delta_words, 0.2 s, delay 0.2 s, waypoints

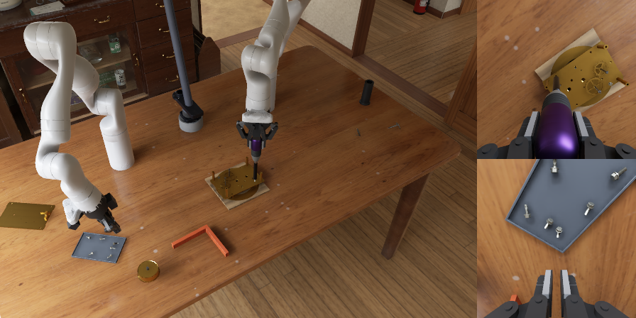R -384 1101 857, 27 96 12, -45 1 89, 8. L 59 971 1101, 0 100 0, -100 0 6, 33. Camera 1194, 0 69 72, 100 0 0

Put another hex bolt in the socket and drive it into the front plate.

R left 6 down 20 near 3 cw 5 tipleft 1 open 1 L up 1 tipaway 0 close 33
